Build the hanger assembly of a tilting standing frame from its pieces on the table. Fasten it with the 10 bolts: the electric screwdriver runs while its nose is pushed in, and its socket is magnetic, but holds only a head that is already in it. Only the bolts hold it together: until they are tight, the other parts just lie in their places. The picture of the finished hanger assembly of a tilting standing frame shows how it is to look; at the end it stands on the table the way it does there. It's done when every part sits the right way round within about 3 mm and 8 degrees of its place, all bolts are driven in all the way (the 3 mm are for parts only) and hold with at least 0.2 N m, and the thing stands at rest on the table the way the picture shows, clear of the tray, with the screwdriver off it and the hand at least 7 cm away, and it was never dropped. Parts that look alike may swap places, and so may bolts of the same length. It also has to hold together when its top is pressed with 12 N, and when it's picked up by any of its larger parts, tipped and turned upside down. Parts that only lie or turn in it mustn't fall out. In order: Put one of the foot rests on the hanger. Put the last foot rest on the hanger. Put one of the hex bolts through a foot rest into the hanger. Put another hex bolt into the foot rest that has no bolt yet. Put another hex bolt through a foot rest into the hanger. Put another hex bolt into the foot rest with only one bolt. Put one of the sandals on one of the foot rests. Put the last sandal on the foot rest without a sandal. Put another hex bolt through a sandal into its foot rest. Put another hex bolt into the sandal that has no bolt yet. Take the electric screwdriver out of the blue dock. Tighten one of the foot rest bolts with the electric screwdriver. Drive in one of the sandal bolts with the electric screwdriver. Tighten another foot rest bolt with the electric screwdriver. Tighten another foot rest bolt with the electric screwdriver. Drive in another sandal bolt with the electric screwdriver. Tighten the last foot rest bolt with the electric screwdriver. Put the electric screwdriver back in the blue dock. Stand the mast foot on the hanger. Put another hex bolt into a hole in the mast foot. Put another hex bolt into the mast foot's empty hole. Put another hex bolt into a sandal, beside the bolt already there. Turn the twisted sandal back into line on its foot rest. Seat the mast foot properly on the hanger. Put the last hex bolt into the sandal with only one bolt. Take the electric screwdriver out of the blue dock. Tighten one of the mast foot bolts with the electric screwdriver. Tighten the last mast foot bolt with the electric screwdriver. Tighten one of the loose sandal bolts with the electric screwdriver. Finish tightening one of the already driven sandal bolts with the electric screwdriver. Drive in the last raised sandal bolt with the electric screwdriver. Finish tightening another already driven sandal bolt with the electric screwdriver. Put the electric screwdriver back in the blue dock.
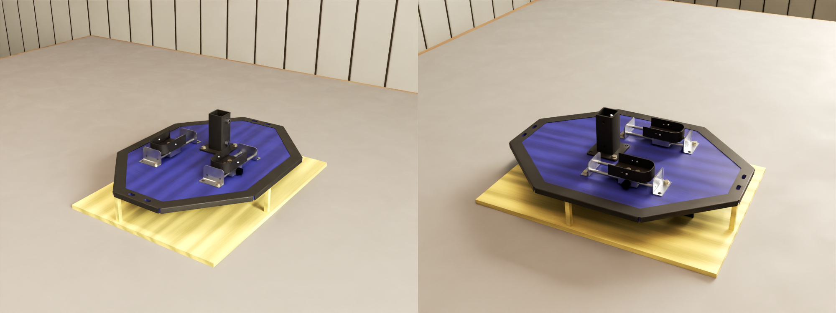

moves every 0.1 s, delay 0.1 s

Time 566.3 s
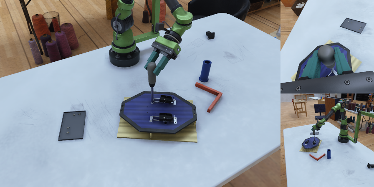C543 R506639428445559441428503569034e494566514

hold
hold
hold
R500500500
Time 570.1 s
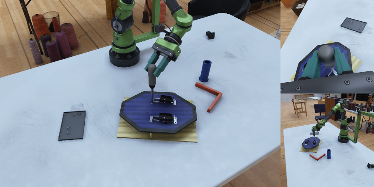C543 R506641428445559440428503569034e495566513

hold
hold
hold
R501505501
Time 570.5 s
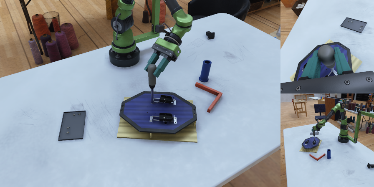C543 R506641428445559440428503569034e495566513

hold
R500505501
Re498500496
hold
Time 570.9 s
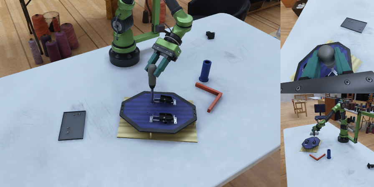C543 R506641428445558440428503569034e495566513

R500506500
hold
hold
R500505501
hold
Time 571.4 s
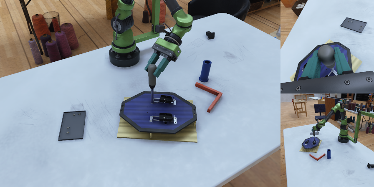C543 R506641428445559440428503569034e494566512

hold
R501506500
hold
hold
R500506501
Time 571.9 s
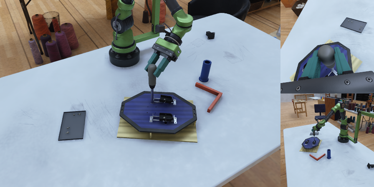C543 R506641428445559441428503569034e494566512

hold
hold
hold
hold
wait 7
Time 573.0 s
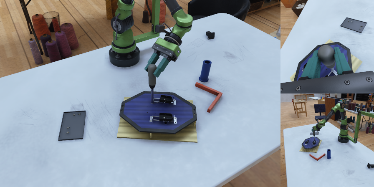C543 R506641428445558440428503569034e494566512

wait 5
R500500500
R500490500
R500479500
R500468501
R508469507500496500500
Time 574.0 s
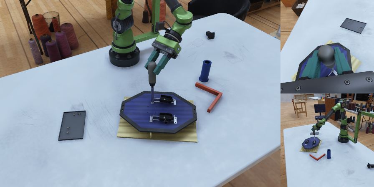C543 R506637428446559441428503569034e492565514

R521476516500490500500
R533481524499484501500
R540484529499481501500
R543487532500480501500
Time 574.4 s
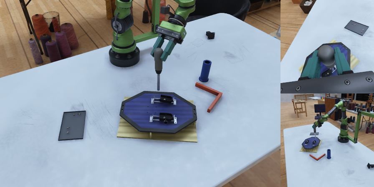C543 R514626434454560434419503559034e486563520

R545488533500480501500
R546489533500480500500
R546491533500479500500
R546494533500479501500
